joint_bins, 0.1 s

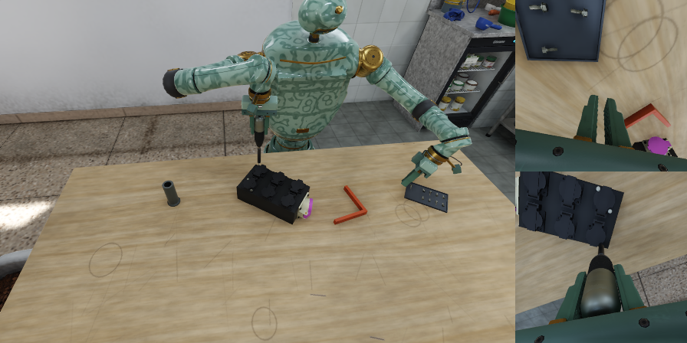R joints 114 59 -76 129 -119 130 35, 396 -235 247, 2 0 -100, -16 -99 0, 34. L joints 57 49 -33 92 122 -119 -63, 539 295 77, 1 -39 -92, 74 -62 27, 10. Torso joints 220. Base. Camera 1116 -328 797, -69 8 -72, 12 99 1

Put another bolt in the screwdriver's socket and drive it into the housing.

128 128 128 128 128 128 128 57 128 124 133 125 124 114 104 23 128 128 128 128
